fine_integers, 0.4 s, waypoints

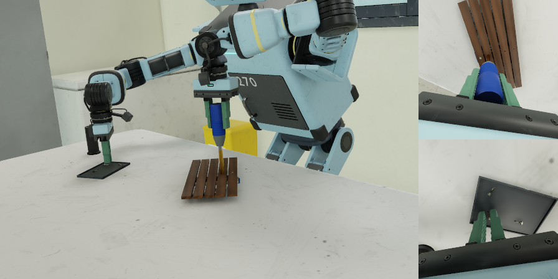R 602 -192 27, 0 0 -100, 58 82 0, 10. L 470 219 163, 0 0 -100, 33 -94 0, 36. Base. Camera 1299 1245 453, -59 -77 -24, -78 63 -8
60161,-19158,2661,-9522,-29917,23,981,46983,21861,16272,-30941,-5291,22,3586,0,0,0

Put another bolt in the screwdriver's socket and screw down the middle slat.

60188,-19154,2641,-9521,-29917,32,990,44903,27771,15803,-35214,-5949,-1307,13,2,-12,0
